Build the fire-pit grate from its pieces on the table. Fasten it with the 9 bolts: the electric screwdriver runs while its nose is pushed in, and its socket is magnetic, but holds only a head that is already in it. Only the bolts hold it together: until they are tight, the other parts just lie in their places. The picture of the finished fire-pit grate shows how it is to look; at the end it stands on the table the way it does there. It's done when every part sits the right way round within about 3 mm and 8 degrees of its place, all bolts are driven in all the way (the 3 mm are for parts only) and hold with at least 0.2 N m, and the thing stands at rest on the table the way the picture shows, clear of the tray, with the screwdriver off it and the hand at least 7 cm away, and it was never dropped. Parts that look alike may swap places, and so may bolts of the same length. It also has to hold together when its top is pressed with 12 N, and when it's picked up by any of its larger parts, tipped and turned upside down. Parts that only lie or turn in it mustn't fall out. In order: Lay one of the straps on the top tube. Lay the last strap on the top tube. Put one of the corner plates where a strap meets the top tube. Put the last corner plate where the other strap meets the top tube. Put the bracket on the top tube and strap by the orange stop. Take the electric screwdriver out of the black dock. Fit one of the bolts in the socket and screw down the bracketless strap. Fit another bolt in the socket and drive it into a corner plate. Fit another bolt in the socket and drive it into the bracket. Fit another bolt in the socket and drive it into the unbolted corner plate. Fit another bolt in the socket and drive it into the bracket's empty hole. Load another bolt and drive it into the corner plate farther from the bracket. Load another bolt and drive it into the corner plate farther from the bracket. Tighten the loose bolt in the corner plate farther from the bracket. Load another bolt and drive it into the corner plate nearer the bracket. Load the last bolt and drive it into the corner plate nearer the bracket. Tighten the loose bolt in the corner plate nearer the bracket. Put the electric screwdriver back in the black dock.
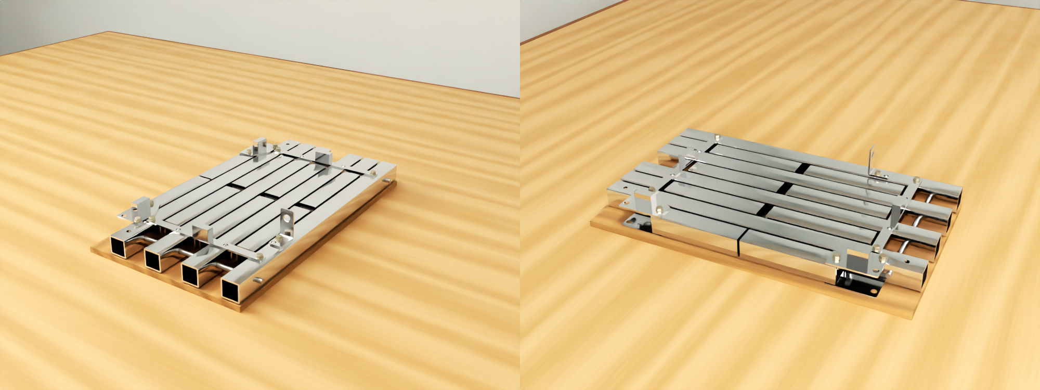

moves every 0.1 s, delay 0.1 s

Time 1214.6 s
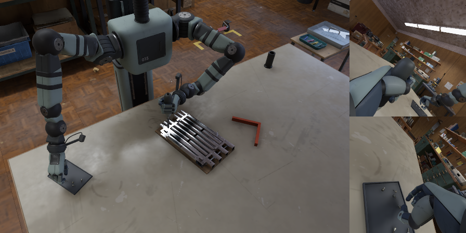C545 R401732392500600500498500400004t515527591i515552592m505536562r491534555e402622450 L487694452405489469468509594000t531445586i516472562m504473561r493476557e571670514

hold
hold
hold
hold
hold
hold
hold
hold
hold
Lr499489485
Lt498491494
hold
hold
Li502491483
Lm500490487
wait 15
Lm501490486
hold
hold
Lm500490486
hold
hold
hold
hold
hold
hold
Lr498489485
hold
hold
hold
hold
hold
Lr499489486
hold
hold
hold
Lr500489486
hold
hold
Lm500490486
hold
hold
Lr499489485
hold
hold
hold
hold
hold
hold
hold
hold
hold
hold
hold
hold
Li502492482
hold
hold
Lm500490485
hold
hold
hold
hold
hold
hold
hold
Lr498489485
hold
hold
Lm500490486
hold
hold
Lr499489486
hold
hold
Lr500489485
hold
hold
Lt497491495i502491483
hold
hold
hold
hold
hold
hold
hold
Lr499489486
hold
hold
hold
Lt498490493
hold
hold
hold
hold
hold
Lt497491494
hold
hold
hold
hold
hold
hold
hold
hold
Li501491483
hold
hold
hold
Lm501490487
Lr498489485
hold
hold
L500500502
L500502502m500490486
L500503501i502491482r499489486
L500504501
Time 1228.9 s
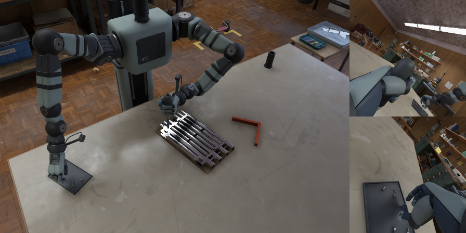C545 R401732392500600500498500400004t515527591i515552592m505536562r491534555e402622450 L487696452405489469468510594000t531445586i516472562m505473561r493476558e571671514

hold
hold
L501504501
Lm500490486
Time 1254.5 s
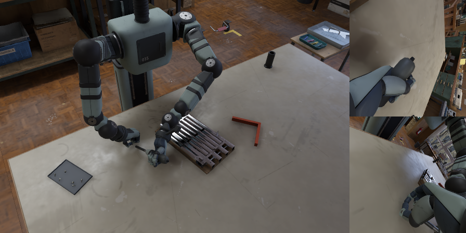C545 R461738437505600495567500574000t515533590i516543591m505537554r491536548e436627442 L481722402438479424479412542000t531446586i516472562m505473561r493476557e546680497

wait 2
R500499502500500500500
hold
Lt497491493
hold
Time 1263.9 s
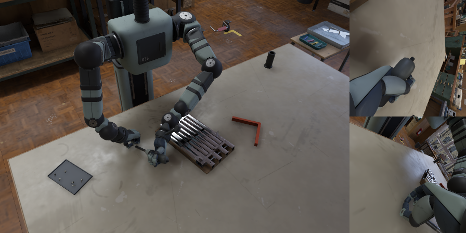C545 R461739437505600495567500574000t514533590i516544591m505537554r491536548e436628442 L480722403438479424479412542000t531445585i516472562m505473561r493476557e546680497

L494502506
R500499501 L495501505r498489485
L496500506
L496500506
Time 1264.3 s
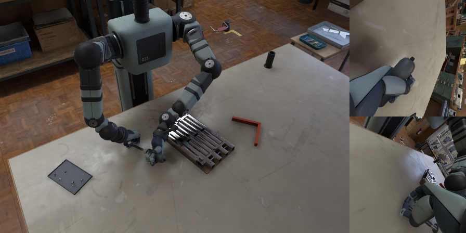C545 R461739437505600495567500574000t514533590i516544591m505537554r491536548e436628442 L478723405438479424479412542000t531445585i516472562m505473561r492476557e545681497

Rt501503499 L496500505r499489485
L495501506
L494501507
R501500500 L494500507
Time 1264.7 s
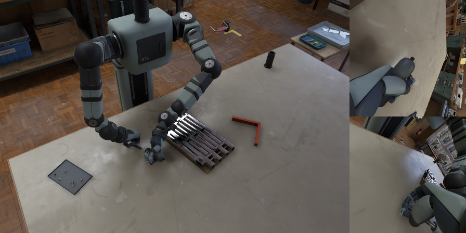C545 R460739437505600496567500574000t516533590i516544591m505537554r491536548e436628442 L477723406438479424479412542000t531445585i516472562m505473561r492476557e545681497

L494499507
Rt498503498 L494498506
L495498505
L496499504
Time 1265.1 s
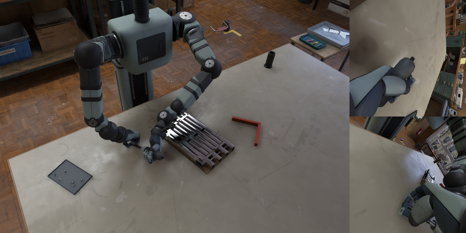C545 R460739438504600496567500574000t516533590i516543591m505537554r491536548e436628442 L476723407438479424478412542000t531445585i516472562m505473561r492476558e545680497

L496501504501500501500
Rt498503499 L496503504r500489485
R502498499 L496503504
hold
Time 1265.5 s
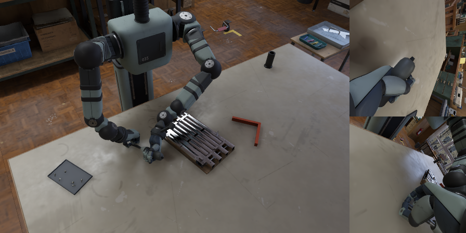C545 R460739438504600496567500574000t516533590i516543591m505537554r491536548e435628442 L476723407438479424479412542000t531445585i516472562m505473561r493476558e545681497

hold
Rt498503499 L498501503
L501500501
R503499499t499502499i501498499 L504499498
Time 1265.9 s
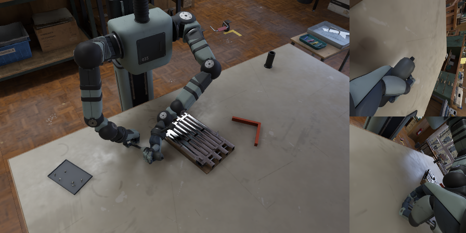C545 R460739438505600496567500574000t516533590i516543591m505537554r491536548e435628442 L476723406438479424479412542000t531445585i516472562m505473561r493476558e545681497

Rt501500500i500499500 L505499497
Rt500499500i500501500 L508497495r499489484
L512495492
Rt500498500 L514493490
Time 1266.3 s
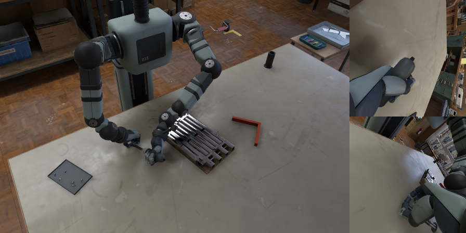C545 R461739437505600495567500574000t516533591i516544591m505537554r491536548e436628442 L479723404438479424479411541000t531445585i516472562m505473561r493476557e545680497

Rt499497500i499504500m500500502r500499502 L512492491
Rr500499503 L509493494
hold
Ri500502500m500500502r500499504 L501498500
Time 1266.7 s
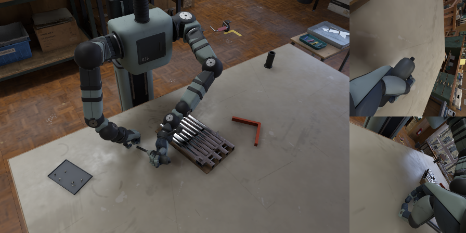C545 R461739437505600495567500574000t515530591i515548591m505537555r491535550e436628442 L483721401438479424479411542000t531445585i516472562m505473561r493476557e546679497

Rm500498504r500499504 L500498501
Rr500499504 Lr498489485
Ri500501501m500499504
Rm500500502
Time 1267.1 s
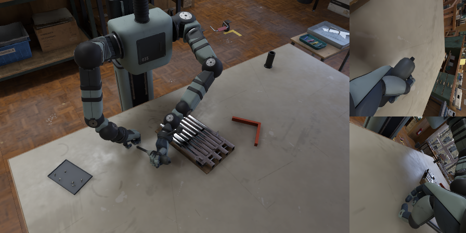C545 R461739437505600495567500574000t515529591i516549592m505535561r491533555e436628442 L483721400438479424479412542000t531445585i516472562m505473561r492476557e546679497

Rm500500502r500500501 Lr499489485
Rm500500502
Ri499501500m500501502
Rm500501501
hold
hold
hold
hold
Ri500500501 Lr500489485
hold
hold
hold
hold
hold
Lr499489485
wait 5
Ri499500500
hold
hold
hold
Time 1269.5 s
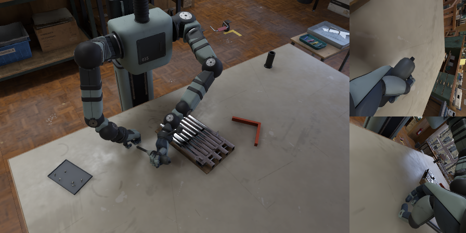C545 R461739437505600495567500574001t515529591i515550591m505536562r491534555e436628442 L483721400438479424479412542000t531445585i516472562m505473561r493476557e546679497

hold
Ri499501500
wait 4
Ri499500501
hold
hold
Lr499489486
hold
hold
hold
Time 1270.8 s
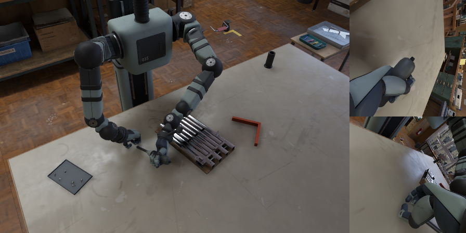C545 R461739437505600496567500574001t515529591i515549592m505536562r491534555e436628442 L483721400438479424479412542000t531445585i516472562m505473561r493476558e546679497

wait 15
Lr498489485
hold
Ri500501500
Lr499489485
hold
hold
hold
Ri499500500
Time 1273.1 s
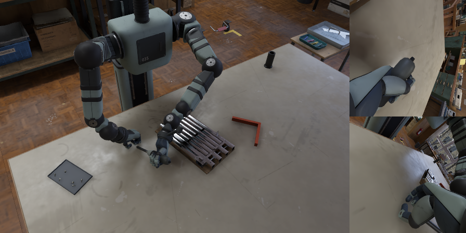C545 R461739437505600495567500574001t515529591i515550591m505536562r491534555e436628442 L483721400438479424479412542000t531445585i516472562m505473561r492476558e546679497

hold
hold
Lr500489485
hold
Ri500500501
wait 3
Lr499489485
hold
hold
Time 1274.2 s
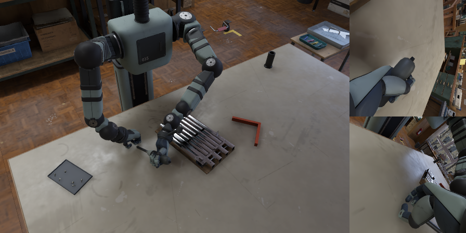C545 R461739437505600496567500574001t515529591i515549592m505536562r491534555e436628442 L483721400438479424479412542000t531445585i516472562m505473561r493476558e546679497

Ri499500500
hold
hold
hold
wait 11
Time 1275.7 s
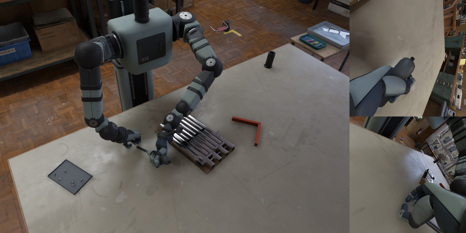C545 R461739437505600495567500574001t515529591i515549592m505536562r491534555e436628442 L483721400438479424479412542000t531445585i516472562m505473561r493476558e546679497

hold
hold
hold
hold
hold
hold
hold
Li501491483
hold
Lr498489485
hold
Ri499501501
hold
Lr499489485
hold
R500500501
hold
Li502491482r500489485
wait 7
Ri499500500
hold
hold
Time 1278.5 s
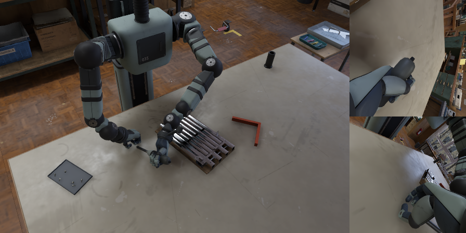C545 R461739437505600496567500574001t515529591i515550592m505536562r491534555e436628442 L483721400438479424479412542000t531445585i516472562m505473561r493476558e546679497

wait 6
Lr499489484
hold
hold
hold
hold
Ri500500501
Lr499489485
hold
hold
hold
hold
Ri499500500
hold
hold
hold
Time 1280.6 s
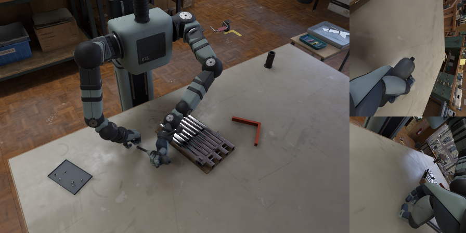C545 R461739437505600496567500574001t515529591i515549592m505536562r491534555e436628442 L483721400438479424479412542000t531445585i516472562m505473561r493476557e546679497

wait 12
Li502491482
hold
hold
hold
hold
hold
hold
hold
hold
hold
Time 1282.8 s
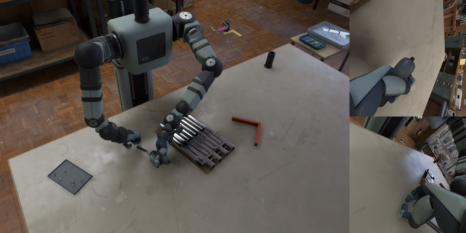C545 R461739437505600496567500574001t515529591i515549592m505536562r491534555e436628442 L483721400438479424479412542000t531445585i516472562m505473561r493476557e546679497

hold
hold
hold
Lr499489486
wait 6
Ri500499500
hold
hold
Lr499489485
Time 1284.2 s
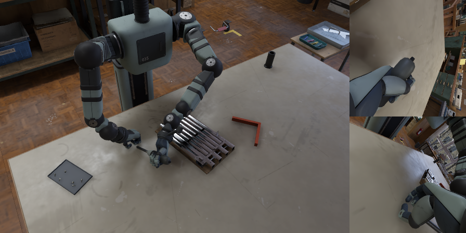C545 R461739437505600495567500574001t515529591i515549591m505536562r491534555e436628442 L483721400438479424479412542000t531445585i516472562m505473561r493476558e546679497

Ri500500501
hold
hold
Ri500501500
hold
hold
hold
Ri499501501
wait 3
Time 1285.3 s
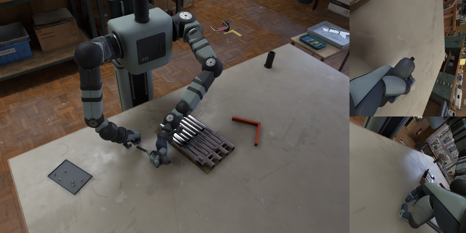C545 R461739437505600495567500574001t515529591i515549591m505536562r491534555e436628442 L483721400438479424479412542000t531445585i516472562m505473561r493476558e546679497

hold
hold
hold
hold
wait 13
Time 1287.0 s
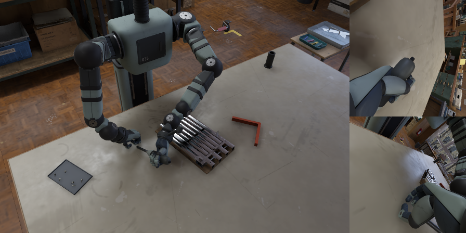C545 R461739437505600496567500574001t515529591i515549591m505536562r491534555e436628442 L483721400438479424479412542000t531445585i516472562m505473561r493476558e546679497

Ri499502502
hold
hold
hold
hold
hold
Ri499502501
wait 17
